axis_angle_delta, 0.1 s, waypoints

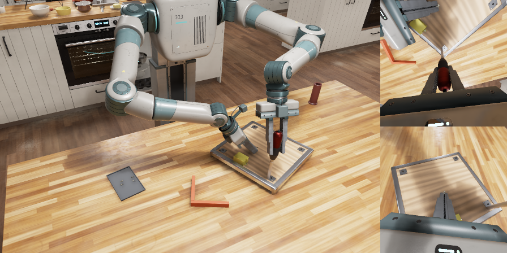R 600 60 48, 11 64 -76, 99 -17 0, 2. L 756 24 178, 35 -10 -93, 26 97 -1, 32. Camera 1320 -554 820, -74 34 -58, 42 91 0

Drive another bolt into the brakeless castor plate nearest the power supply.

right position: 0.0 0.0 -0.1; rotation: -0.86 0.42 -0.30 0.1; gripper: 0.0
left position: 0.0 0.0 3.0; rotation: 0.49 -0.07 0.87 0.2; gripper: 2.2
